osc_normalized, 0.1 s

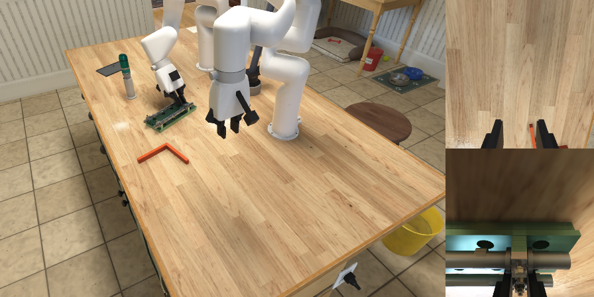R 359 -11 56, -20 51 -83, -93 -37 0, 15. L 423 501 269, 0 0 -100, 100 7 0, 34. Camera 769 1074 771, -38 -65 -66, -87 50 0

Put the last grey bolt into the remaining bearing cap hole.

[0.005, -0.003, 0.027, 0.000, 0.000, 0.000, 0.65, 0.000, 0.000, 0.000, 0.000, 0.000, 0.000, 0.23]
